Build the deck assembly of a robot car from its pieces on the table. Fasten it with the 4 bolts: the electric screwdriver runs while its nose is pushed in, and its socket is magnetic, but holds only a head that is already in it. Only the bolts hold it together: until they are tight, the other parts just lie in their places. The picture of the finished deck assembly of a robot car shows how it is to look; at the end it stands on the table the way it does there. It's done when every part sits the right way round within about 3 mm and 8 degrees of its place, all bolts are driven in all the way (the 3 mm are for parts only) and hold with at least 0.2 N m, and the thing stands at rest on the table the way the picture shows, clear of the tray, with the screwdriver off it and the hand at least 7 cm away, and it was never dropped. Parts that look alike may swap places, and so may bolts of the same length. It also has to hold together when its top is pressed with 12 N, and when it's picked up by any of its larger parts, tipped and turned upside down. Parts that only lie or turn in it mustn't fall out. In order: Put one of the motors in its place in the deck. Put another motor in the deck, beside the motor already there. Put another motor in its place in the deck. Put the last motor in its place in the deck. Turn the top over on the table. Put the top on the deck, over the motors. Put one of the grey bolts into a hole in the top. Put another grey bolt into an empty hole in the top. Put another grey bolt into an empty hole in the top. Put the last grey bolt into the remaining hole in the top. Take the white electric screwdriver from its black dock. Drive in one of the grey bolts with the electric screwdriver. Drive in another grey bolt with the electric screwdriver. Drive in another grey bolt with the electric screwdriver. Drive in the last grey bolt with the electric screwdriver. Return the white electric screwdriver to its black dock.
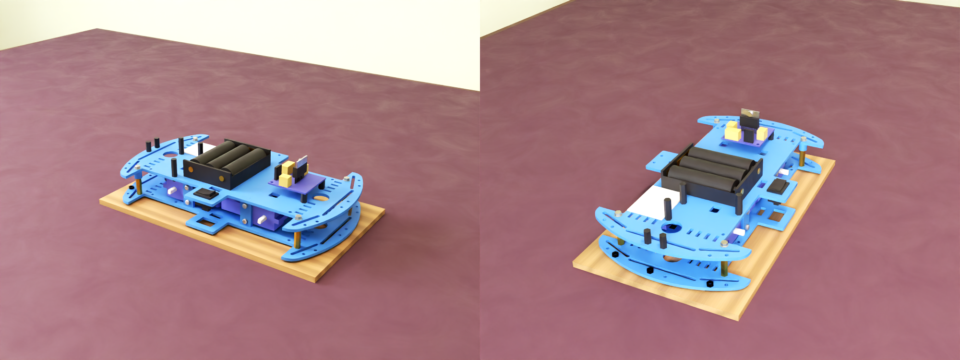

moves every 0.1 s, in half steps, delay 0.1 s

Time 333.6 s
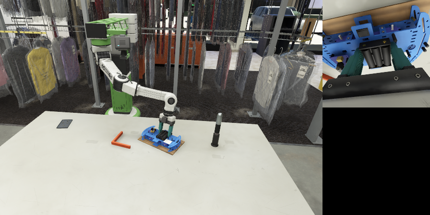C527 R512688520486597479583500444060e439615558

R501504502
R503504505
R504504507
R504504507
R503504505
R503504503
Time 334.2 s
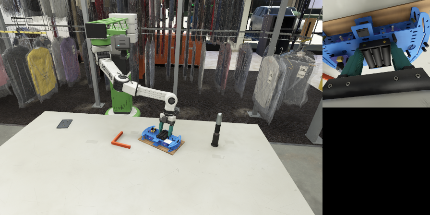C527 R512688521485596478583500444060e440615559

hold
R500504500
R499504498
R497504495
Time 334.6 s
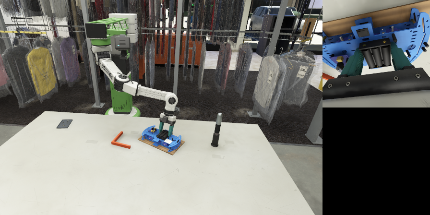C527 R512688521485596478583500444060e440615559

R495504494
R495504494
R495504494
hold
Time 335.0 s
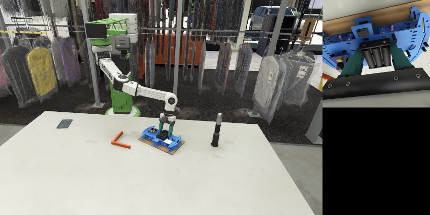C527 R512688520486597478583500444060e440615558

hold
R499504502
hold
R501504504
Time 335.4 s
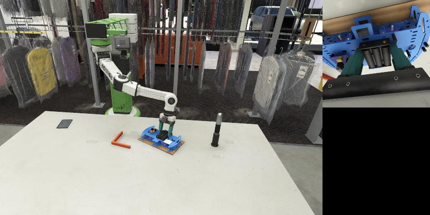C527 R512688520486597478583500444060e440615558

hold
R503504505
R501504502
hold
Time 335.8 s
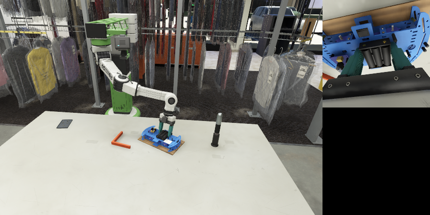C527 R512688521485597478583500444060e440615559

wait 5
R501502502
R503504503
R505504504
hold
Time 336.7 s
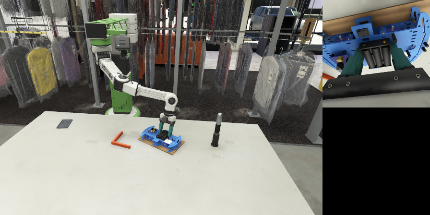C527 R512689521485596478583501444060e441615559

R501502502
R500502500
R499504498
R499504496
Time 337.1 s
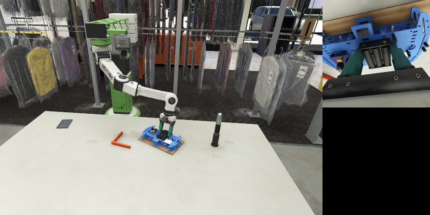C527 R512688521485596478583500444060e440615559

R497504495
R497504495
hold
hold
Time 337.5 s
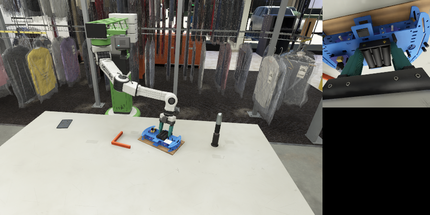C527 R512688520485597478583500444060e440615559

R500504500
R501504502
R503504505
R503504505
R505504506
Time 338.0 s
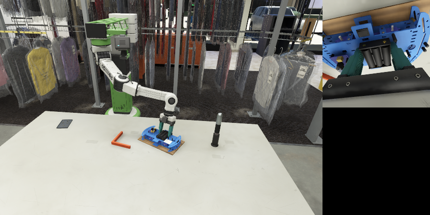C527 R512688521485596478583500444060e440615559

hold
R503504505
hold
R499504502
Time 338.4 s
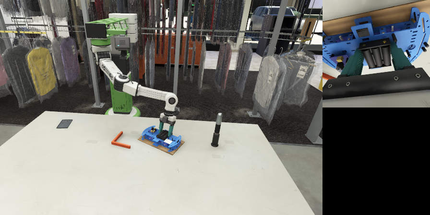C527 R512688521485596478583500445060e440615559

hold
R498504499
R499504498
R497504495
R497504495
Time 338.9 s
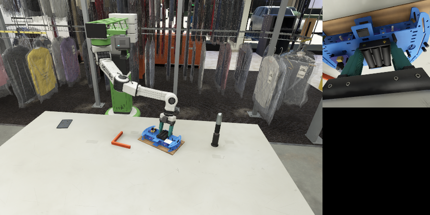C527 R512688521485596478583500444060e440616559

hold
hold
hold
R499504502
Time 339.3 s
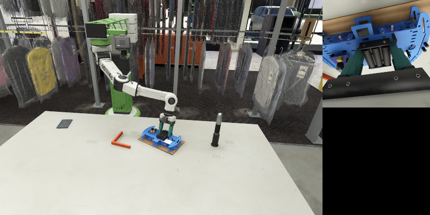C527 R512688520485597478583500444060e440616559

R501504502e499496498
R501504502
R501504502
hold
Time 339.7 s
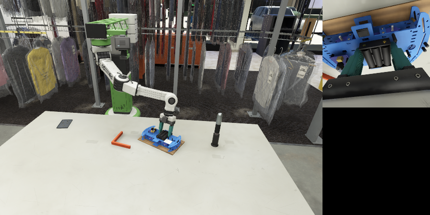C527 R512688520485596478583500444060e440615558

hold
hold
hold
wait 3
R499502502
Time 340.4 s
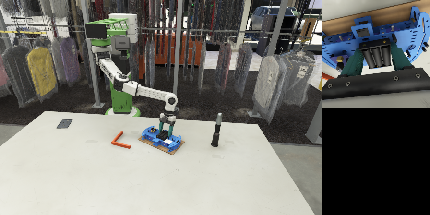C527 R512688521485596478583500444060e440615558

hold
R499500502
R499498502
R500496500
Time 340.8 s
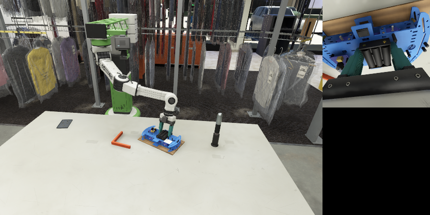C527 R512688521485597478583500444060e440615558

hold
R501492498
R500488500
R500484500
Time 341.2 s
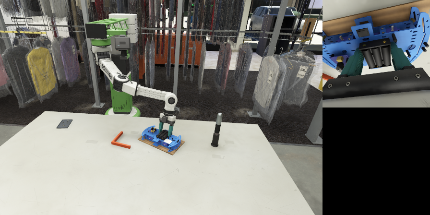C527 R512687521486597478583500444060e439614558

R500482500
R500480500
R500484500
R500488500
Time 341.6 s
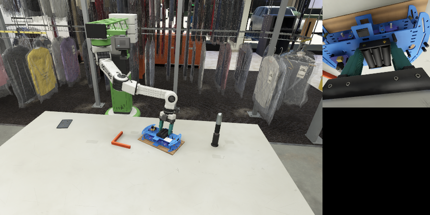C527 R512684521486597478583500444060e439613557

hold
hold
hold
hold
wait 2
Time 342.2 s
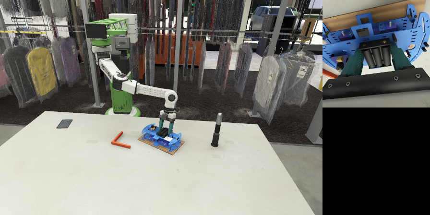C527 R512683521486597478583500444060e439613557

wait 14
R499504502
R501510504
R503514505
R504516501
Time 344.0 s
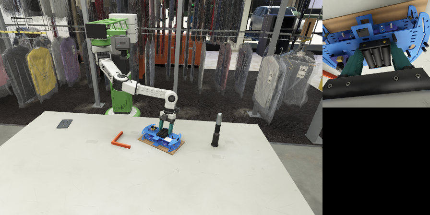C527 R512686521486597478583500444060e439614558

R502514501
R500512500
R499508502
R499506502
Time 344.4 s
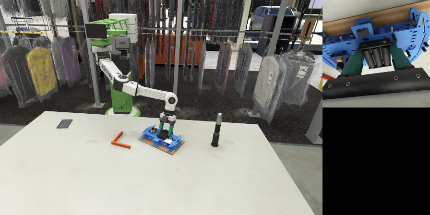C527 R513688521486597478583500444060e440615559

R499504502
hold
R498504499
R497504497
R495504494
R494504494
hold
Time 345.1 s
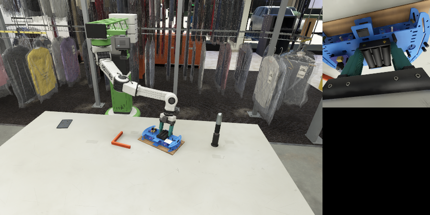C527 R512688521486597478583500444060e440616558

R497504497
hold
hold
R499506502
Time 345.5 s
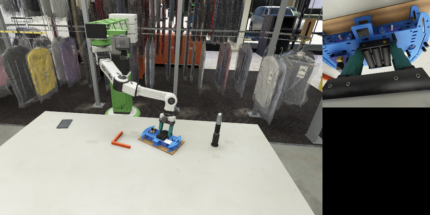C527 R512688520486597478583500444060e440616558

R501506502
R503504505
R502504507
R502504507e502496501
R502504507
hold
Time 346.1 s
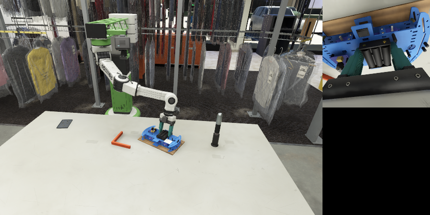C527 R512688521486597478583500444060e440615558

R499506502
R498504499
R497504497
R495504494
R495504494
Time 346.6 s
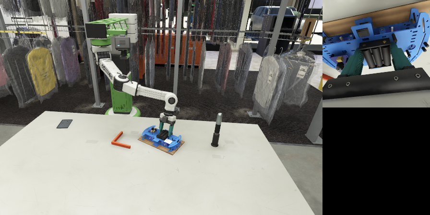C527 R512688521486597478583500444060e440615558

R495506496
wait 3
R499506502
R501506502
hold
R501504502
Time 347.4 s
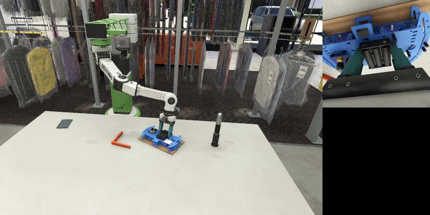C527 R512688520486597478583500444060e440615558

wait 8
R503506505
R504506507
hold
R501506504
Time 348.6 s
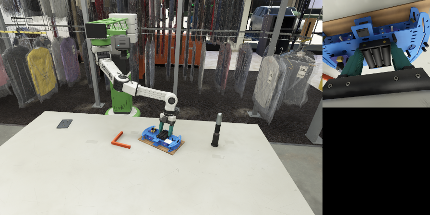C527 R512688521486597478583500444060e440615559

R498506501
R496506499
R495506496
R495506494
R495506494
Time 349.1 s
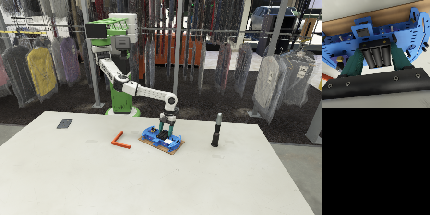C527 R512688520486597478583500444060e440615558

R497506497
hold
hold
R498506501
R499506504
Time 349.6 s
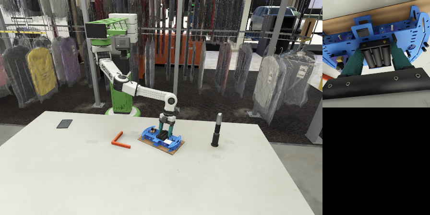C527 R512688520486597478583500444060e440615558

R501506504
R502506507
R502506507
R502506507
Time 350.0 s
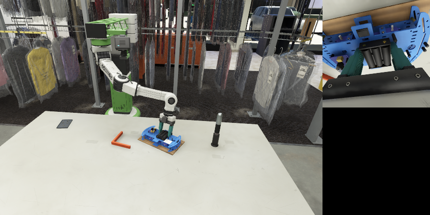C527 R512688521486597478583500444060e440615558

hold
hold
R499506502
R500506500
R499506498
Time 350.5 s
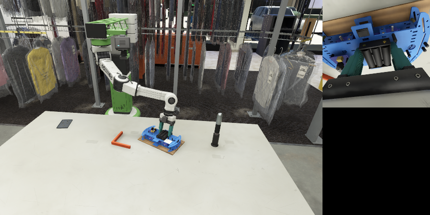C527 R512688521486597478583500444060e440615558

R497504497
R495504496
hold
R499504498
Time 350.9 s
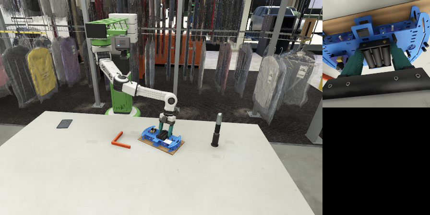C527 R512688520486597478583500444060e439615558

hold
R499504502
R501504504
hold
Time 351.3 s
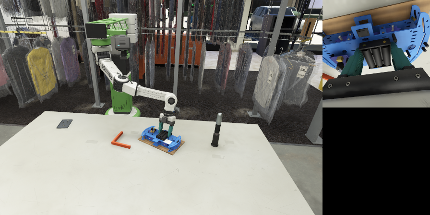C527 R512688520485596478583500444060e440615558

R503504503
hold
hold
hold
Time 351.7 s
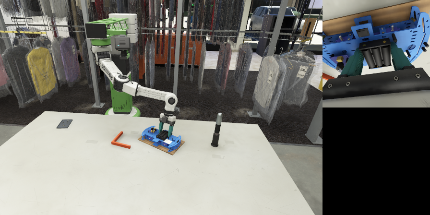C527 R512688520485596478583500444060e440615559

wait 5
R501504502
R503504505
R505504506
hold
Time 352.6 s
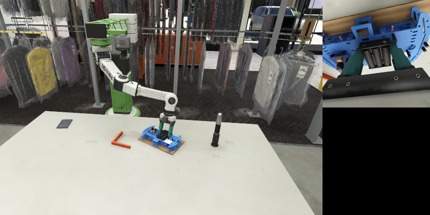C527 R512688521485596478583500444060e440615559

R501504502
R498504499
R497502497
R497502497
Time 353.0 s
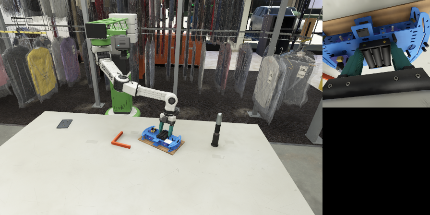C527 R512688521485596478583500444060e440615559

R497502495
R497502495
hold
R498504499
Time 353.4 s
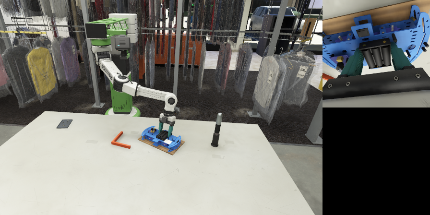C527 R512688520486597478583500444060e440615558

R501504502
R503504505
R503504505
R503504505
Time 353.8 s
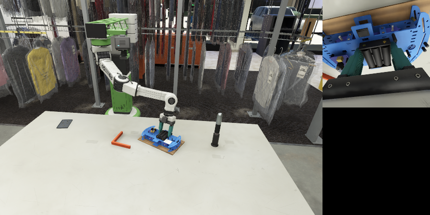C527 R512688520485596478583500444060e440616559

R503504505e501496498
R503504505
hold
hold
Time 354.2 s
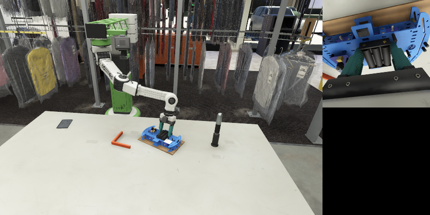C527 R512688521485596478583500444060e440615559

R499504502
R498504499
hold
R497504497
R497504495
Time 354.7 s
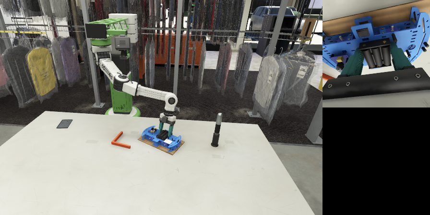C527 R512688520485596478583500444060e440615558

R497504495
hold
R498504499
R499504502
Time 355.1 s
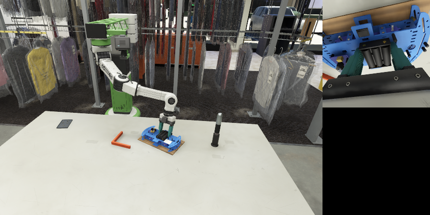C527 R512688520485597478583500444060e440615558

R501504504
R503504505
R503504505
hold
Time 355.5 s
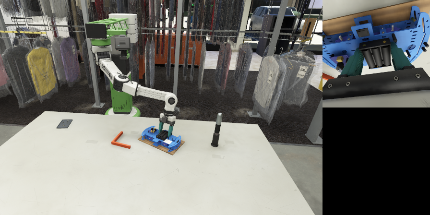C527 R512688520485596478583500444060e440615558

hold
hold
hold
hold
hold
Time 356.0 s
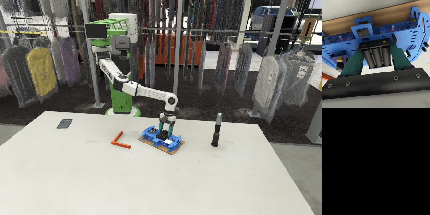C527 R512688521485596478583500444060e440615558

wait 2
R499502502
R500500500
R500498500
hold
R500496500
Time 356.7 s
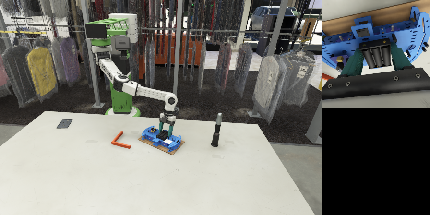C527 R512688521486597478583500444060e440615558

R500494500
R500488500
R498486499
R498484499
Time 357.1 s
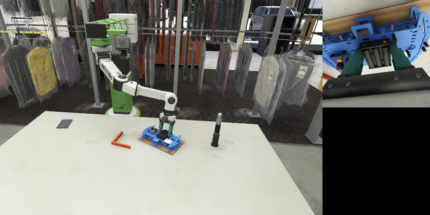C527 R512687521486597478583500444060e439614558

R499482502
R499482502
R500486500
R500492500
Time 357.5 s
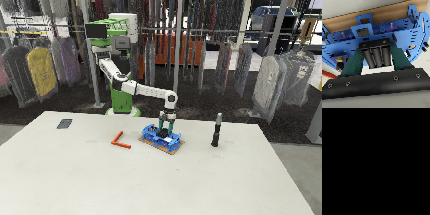C527 R512684521486597478583500444060e438613557

hold
hold
hold
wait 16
R501504502
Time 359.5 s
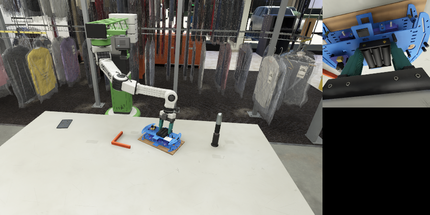C527 R512684521486597478583500444060e438613557

R503512503
R503516503
R502516501
R500514500
